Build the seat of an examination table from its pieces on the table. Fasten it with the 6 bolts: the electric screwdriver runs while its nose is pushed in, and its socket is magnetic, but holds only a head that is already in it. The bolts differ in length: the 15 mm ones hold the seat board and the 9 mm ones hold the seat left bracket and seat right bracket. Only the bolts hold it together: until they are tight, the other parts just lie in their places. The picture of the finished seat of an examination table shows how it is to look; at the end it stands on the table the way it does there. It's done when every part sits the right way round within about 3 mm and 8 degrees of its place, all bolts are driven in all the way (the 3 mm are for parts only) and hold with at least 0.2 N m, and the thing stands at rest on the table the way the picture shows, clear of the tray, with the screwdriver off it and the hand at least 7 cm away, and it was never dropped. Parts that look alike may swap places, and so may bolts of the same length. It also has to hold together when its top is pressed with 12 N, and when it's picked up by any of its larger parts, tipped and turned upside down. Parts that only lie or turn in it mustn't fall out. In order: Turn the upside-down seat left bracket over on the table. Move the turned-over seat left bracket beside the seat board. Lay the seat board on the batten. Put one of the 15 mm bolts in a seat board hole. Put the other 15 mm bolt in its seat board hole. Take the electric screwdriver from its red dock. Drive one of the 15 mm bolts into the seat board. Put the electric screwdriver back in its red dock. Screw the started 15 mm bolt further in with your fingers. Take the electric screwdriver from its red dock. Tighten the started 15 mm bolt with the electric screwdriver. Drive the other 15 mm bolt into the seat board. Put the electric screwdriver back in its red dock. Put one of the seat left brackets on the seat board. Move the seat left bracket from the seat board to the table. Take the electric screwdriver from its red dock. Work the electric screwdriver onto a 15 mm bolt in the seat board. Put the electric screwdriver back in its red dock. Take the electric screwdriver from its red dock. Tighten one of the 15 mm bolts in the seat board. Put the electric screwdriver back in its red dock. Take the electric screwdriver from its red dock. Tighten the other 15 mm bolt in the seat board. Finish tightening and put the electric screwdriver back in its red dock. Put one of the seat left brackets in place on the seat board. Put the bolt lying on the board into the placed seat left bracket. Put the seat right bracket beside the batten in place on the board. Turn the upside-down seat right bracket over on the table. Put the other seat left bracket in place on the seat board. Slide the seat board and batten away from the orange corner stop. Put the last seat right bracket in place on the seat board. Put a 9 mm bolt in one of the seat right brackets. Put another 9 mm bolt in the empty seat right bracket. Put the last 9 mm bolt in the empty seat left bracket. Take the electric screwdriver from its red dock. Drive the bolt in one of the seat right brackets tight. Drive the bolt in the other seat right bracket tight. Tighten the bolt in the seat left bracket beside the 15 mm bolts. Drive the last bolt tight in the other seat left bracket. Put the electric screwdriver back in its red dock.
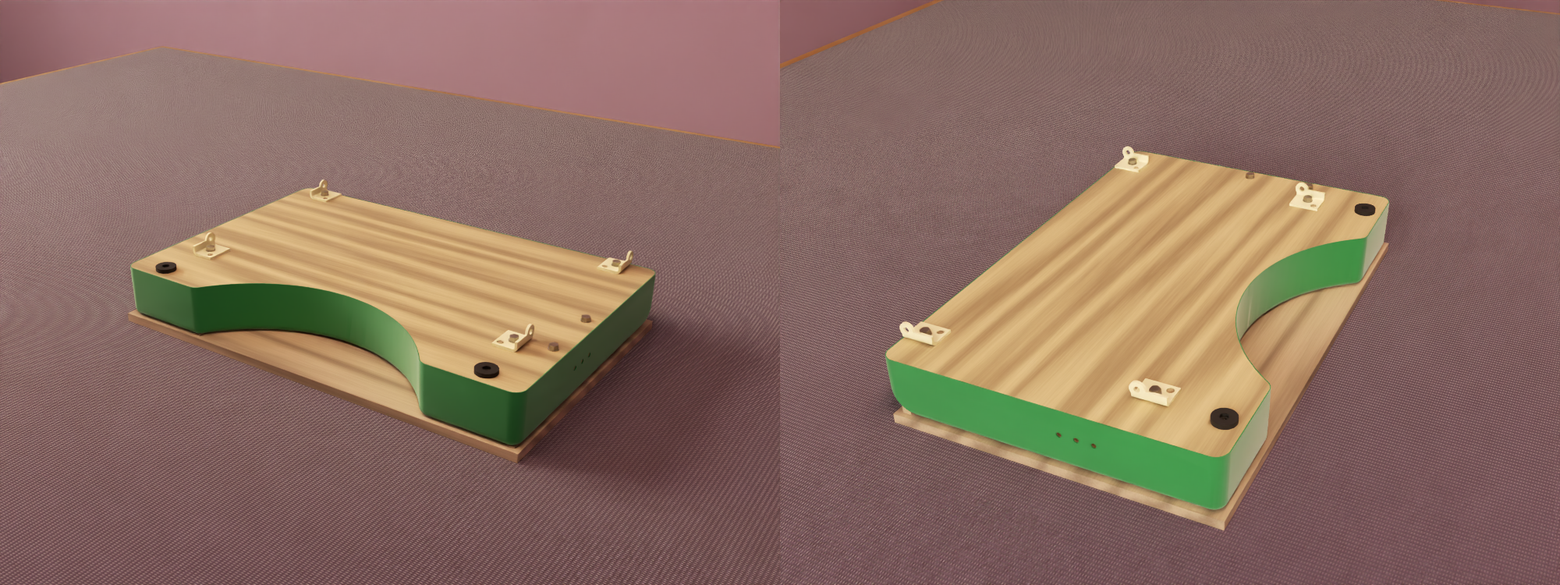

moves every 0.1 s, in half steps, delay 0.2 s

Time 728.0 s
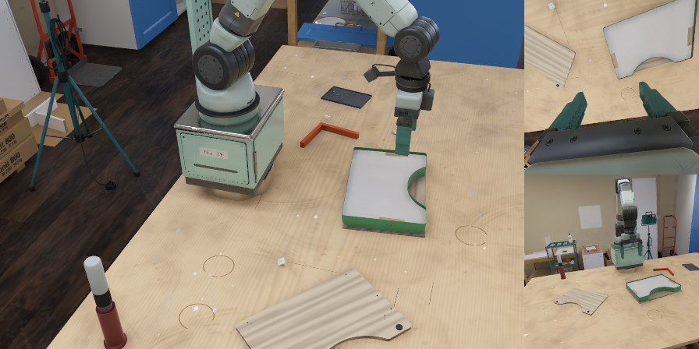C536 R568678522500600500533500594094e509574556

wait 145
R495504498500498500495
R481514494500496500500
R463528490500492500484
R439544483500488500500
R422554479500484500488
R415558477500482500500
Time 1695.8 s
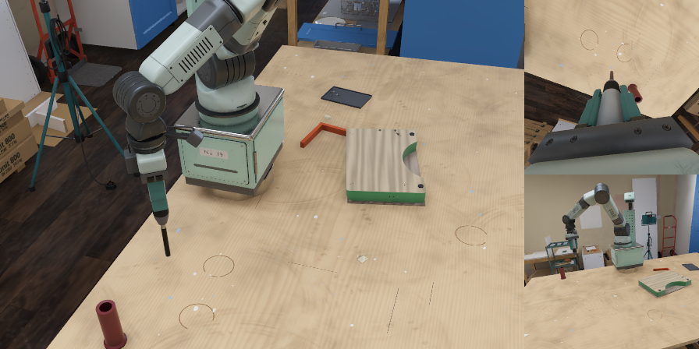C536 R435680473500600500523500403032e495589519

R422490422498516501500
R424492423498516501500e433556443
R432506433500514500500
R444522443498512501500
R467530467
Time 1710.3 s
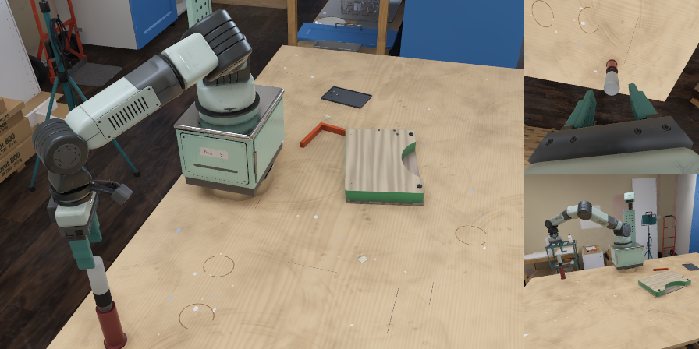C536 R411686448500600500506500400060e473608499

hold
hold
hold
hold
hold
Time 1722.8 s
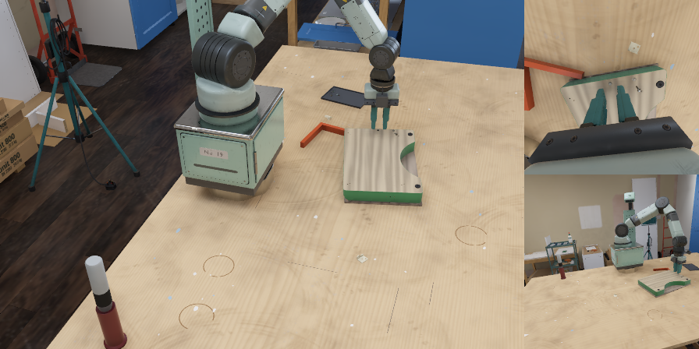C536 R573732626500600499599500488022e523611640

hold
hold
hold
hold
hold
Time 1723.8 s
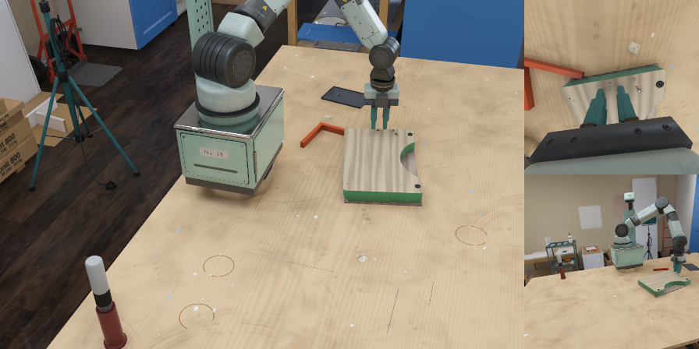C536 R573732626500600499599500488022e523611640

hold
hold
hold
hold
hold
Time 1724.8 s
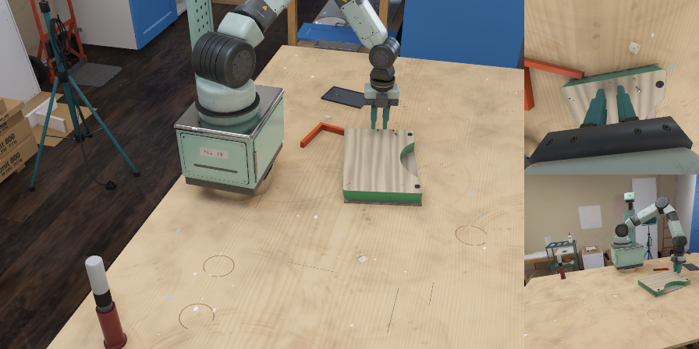C536 R573732626500600499599500488022e523611640

hold
hold
hold
hold
hold
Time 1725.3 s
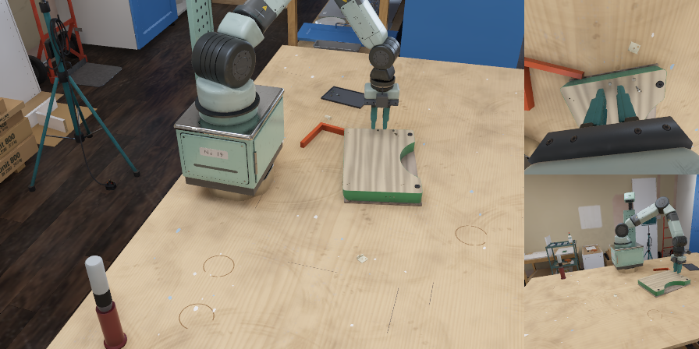C536 R573732626500600499599500488022e523611640

hold
hold
hold
hold
hold
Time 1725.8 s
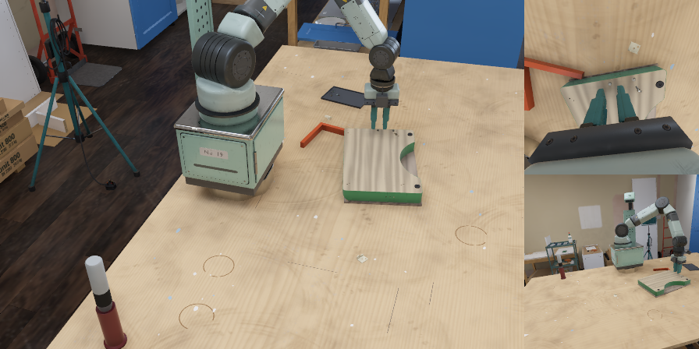C536 R573732626500600499599500488022e523611640

hold
hold
hold
hold
hold
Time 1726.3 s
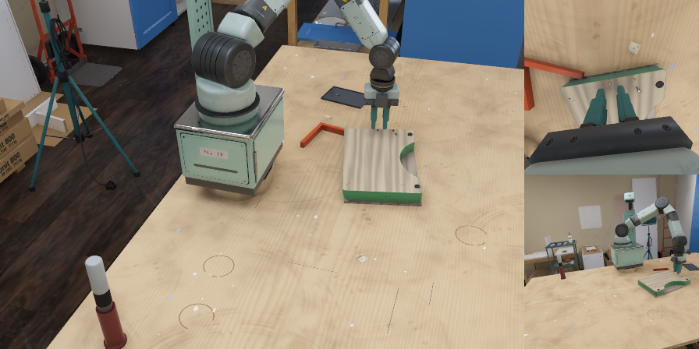C536 R573732626500600499599500488022e523611640

hold
hold
hold
hold
hold
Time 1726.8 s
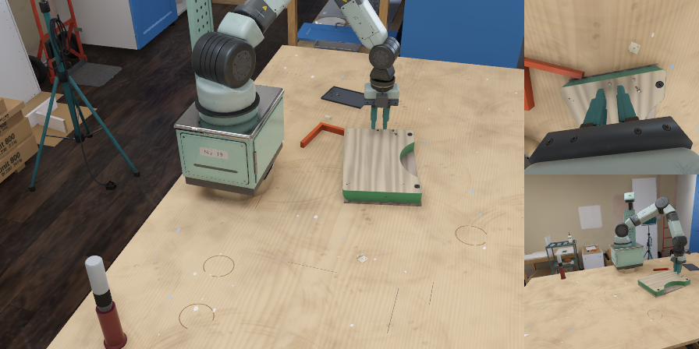C536 R573732626500600499599500488022e523611640

hold
hold
R499506503
R495514504
R497518503
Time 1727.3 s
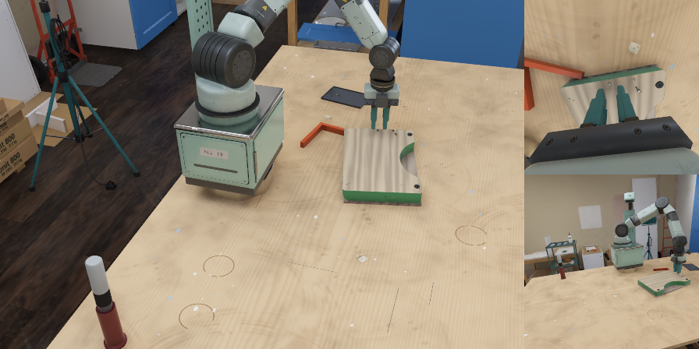C536 R573733626500600499599500488022e523611640

R498514501
R502510499502500499500
R502508499
R502506499
R501504502
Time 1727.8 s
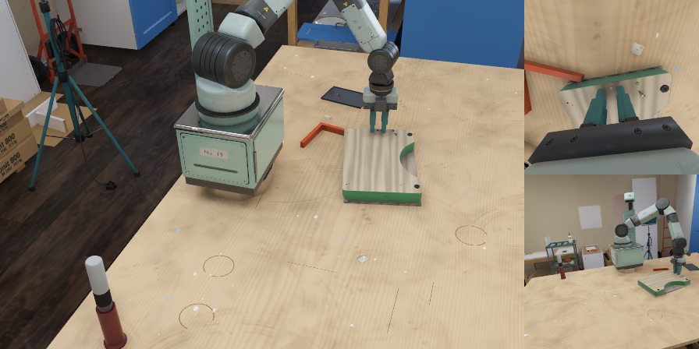C536 R573736626500600500599500488022e524613640

R500504500
R502504499
hold
R500502500
hold
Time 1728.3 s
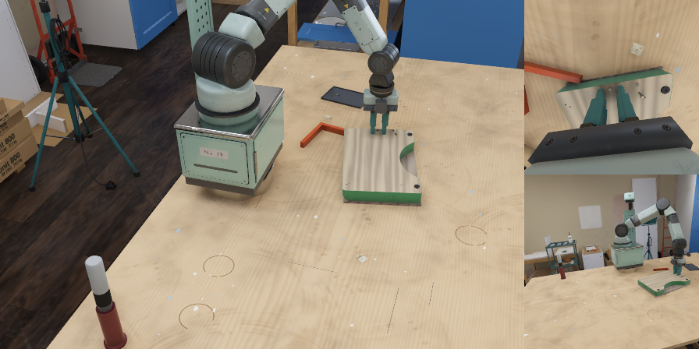C536 R573737626500600500599500488022e525614640

hold
hold
hold
hold
hold
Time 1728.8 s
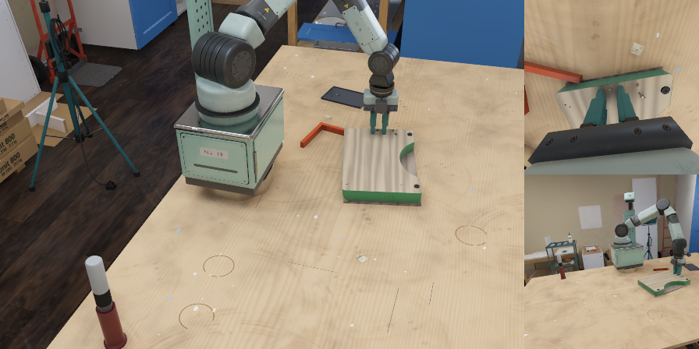C536 R573737626500600500599500488022e525614640

hold
hold
hold
hold
hold
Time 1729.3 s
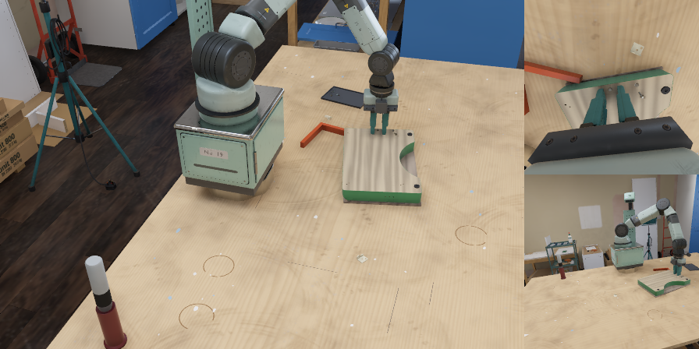C536 R573737626500600500599500488022e525614640

R501504502
R501506502
hold
R500508500
R498510501
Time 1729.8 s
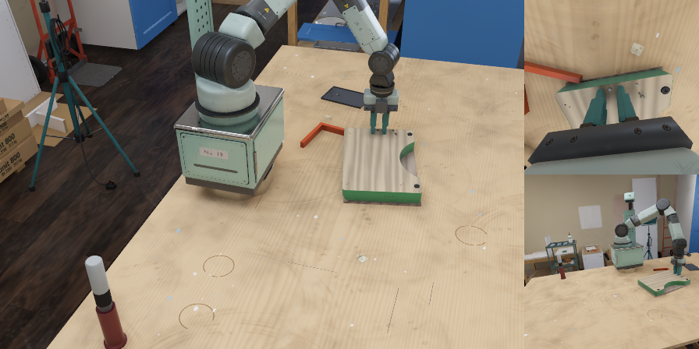C536 R573737626500600500599500488022e525614640

R499512503
hold
hold
hold
hold
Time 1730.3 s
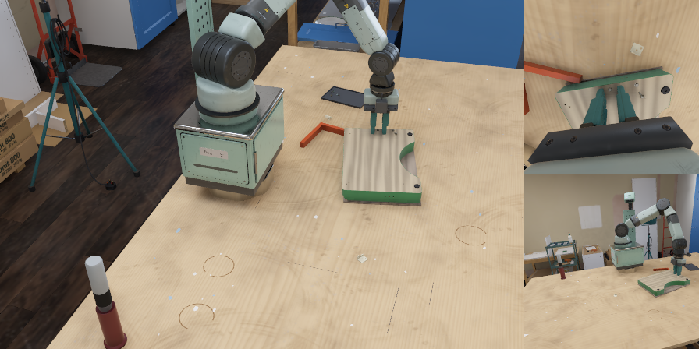C536 R573737626500600500599500488022e525614640

hold
hold
hold
hold
hold
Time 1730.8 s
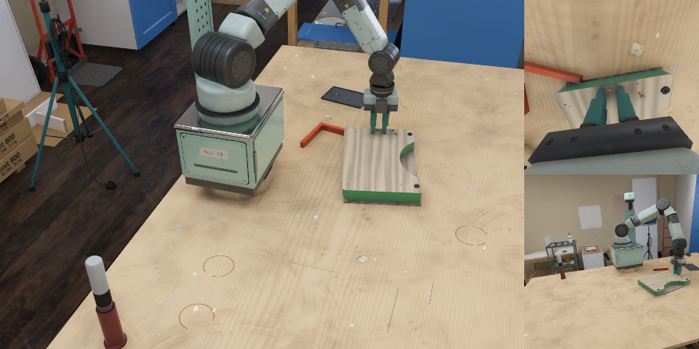C536 R573737626500600500599500488022e525614640

hold
hold
hold
hold
hold
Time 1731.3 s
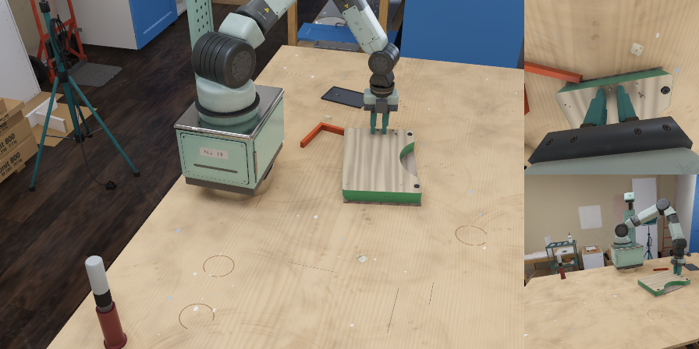C536 R573737626500600500599500488022e525614640

hold
hold
hold
hold
hold
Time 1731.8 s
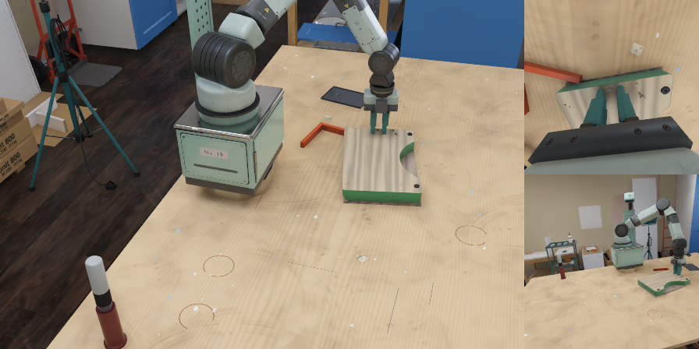C536 R573737626500600500599500488022e525614640

hold
hold
hold
hold
hold
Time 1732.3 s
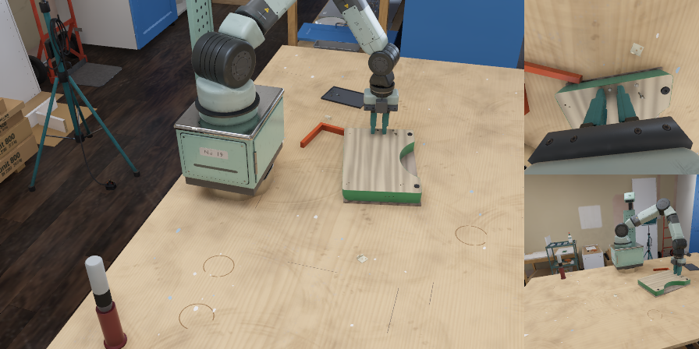C536 R573737626500600500599500488022e525614640

hold
hold
hold
hold
hold
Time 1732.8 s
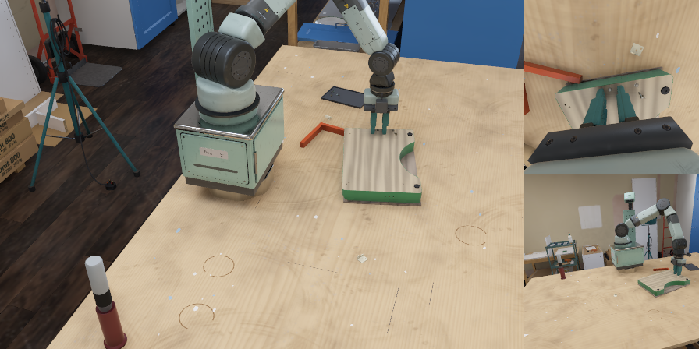C536 R573737626500600500599500488022e525614640

hold
hold
hold
hold
hold
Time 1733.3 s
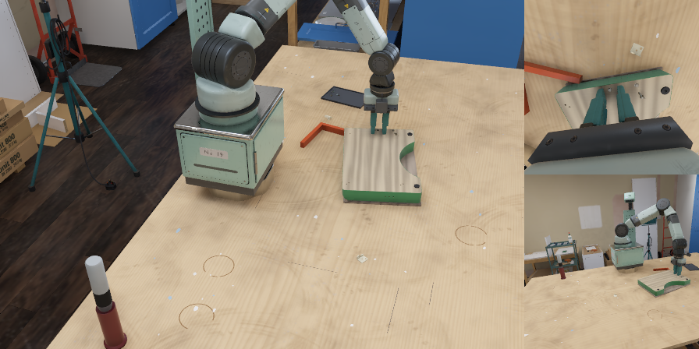C536 R573737626500600500599500488022e525614640

hold
hold
hold
hold
hold
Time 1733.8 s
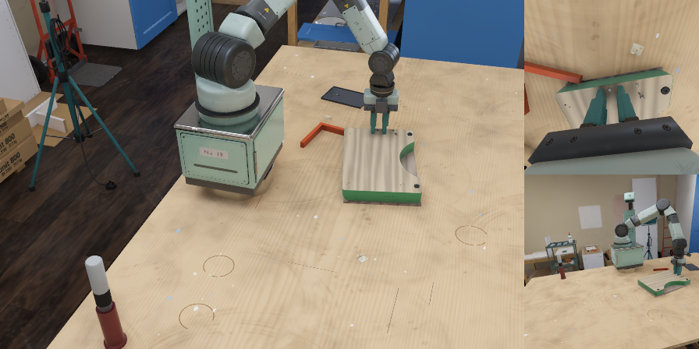C536 R573737626500600500599500488022e525614640

hold
hold
hold
hold
hold
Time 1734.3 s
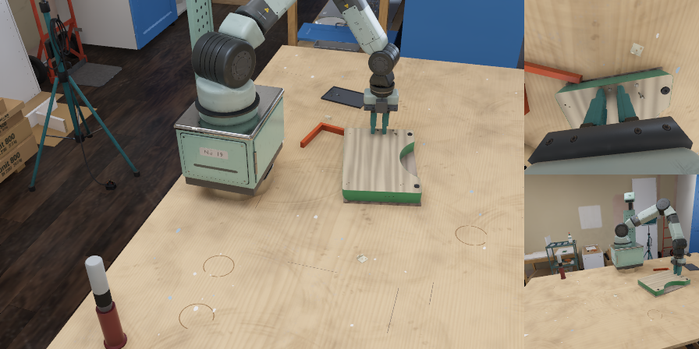C536 R573737626500600500599500488022e525614640

hold
hold
hold
hold
hold
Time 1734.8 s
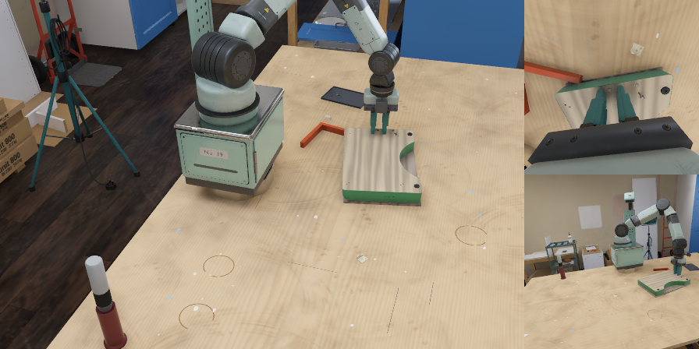C536 R573737626500600500599500488022e525614640

hold
hold
hold
hold
hold
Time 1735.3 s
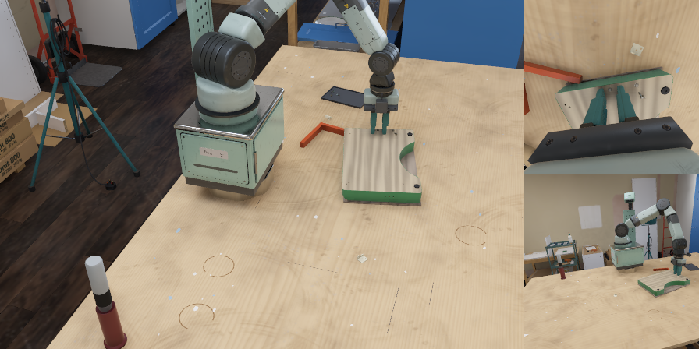C536 R573737626500600500599500488022e525614640

hold
hold
hold
hold
hold
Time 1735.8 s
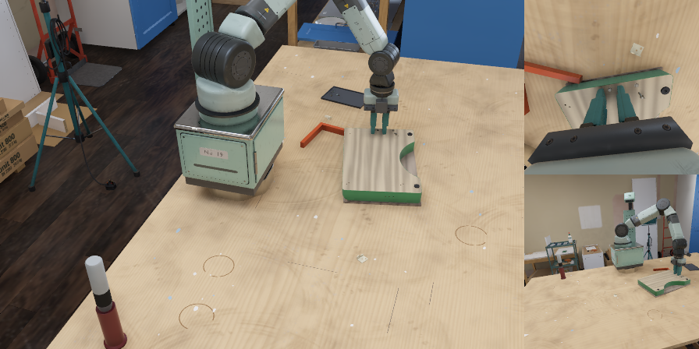C536 R573737626500600500599500488022e525614640

hold
hold
hold
hold
hold
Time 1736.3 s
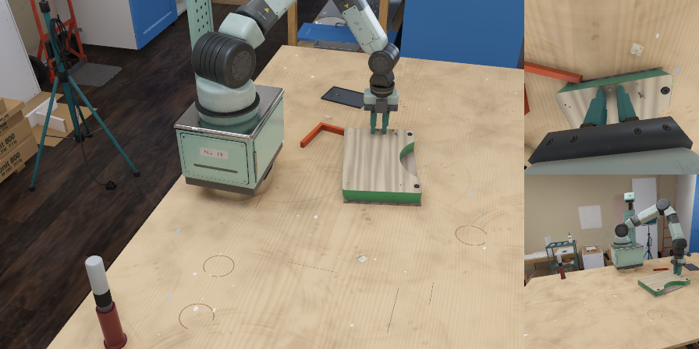C536 R573737626500600500599500488022e525614640

hold
hold
hold
hold
hold
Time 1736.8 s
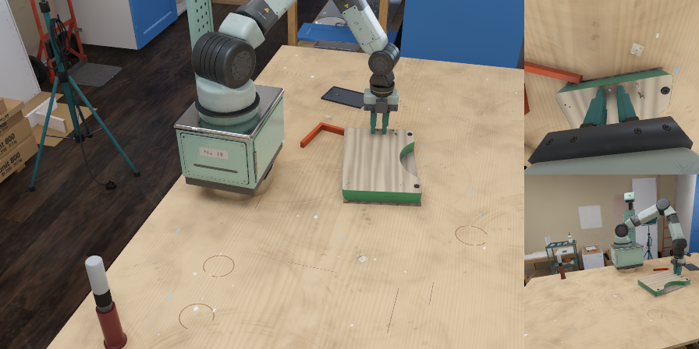C536 R573737626500600500599500488022e525614640

hold
hold
hold
hold
hold
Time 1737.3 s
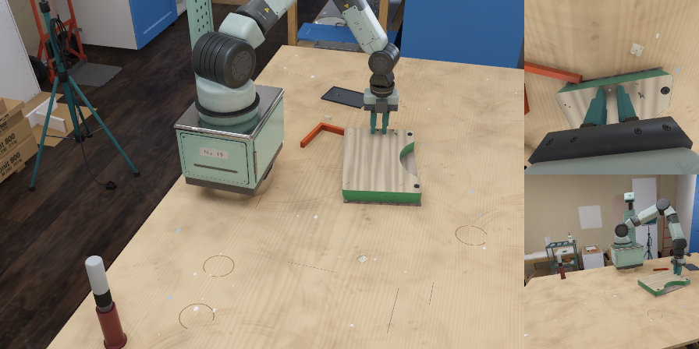C536 R573737626500600500599500488022e525614640

hold
hold
hold
hold
hold
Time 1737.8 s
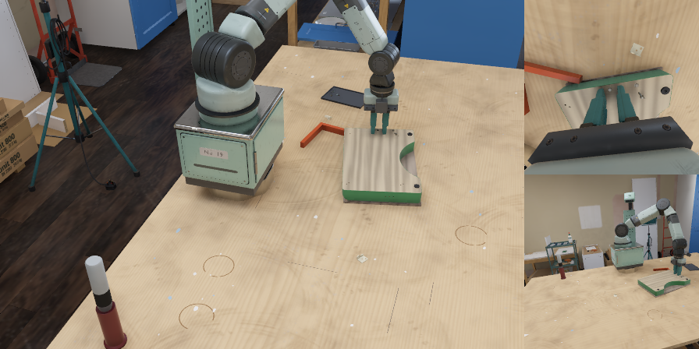C536 R573737626500600500599500488022e525614640

hold
hold
hold
hold
hold
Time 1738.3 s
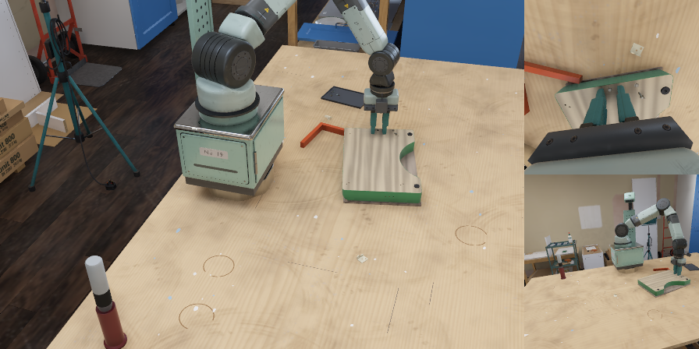C536 R573737626500600500599500488022e525614640

hold
hold
hold
hold
hold
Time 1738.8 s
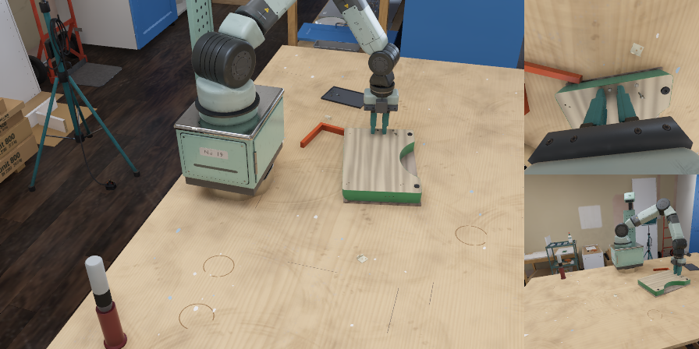C536 R573737626500600500599500488022e525614640

hold
hold
hold
hold
hold
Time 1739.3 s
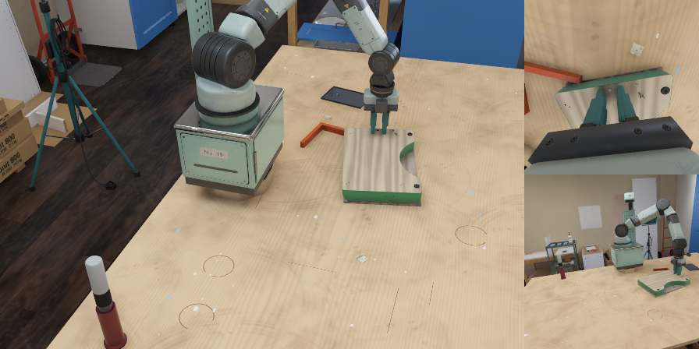C536 R573737626500600500599500488022e525614640

hold
hold
hold
hold
hold
